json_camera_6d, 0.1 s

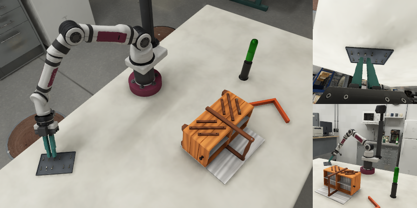R -431 207 1003, 5 95 30, 100 -4 -4, 10. Camera 921, -6 -63 -78
{"arm": {"position": [-0.431, 0.207, 1.003], "rotation": [0.022, -0.296, 0.955, 0.999, -0.041, -0.036], "gripper": 0.010}}

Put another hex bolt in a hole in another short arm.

{"arm": {"position": [-0.430, 0.216, 1.011], "rotation": [0.045, -0.297, 0.954, 0.998, -0.020, -0.053], "gripper": 0.010}}
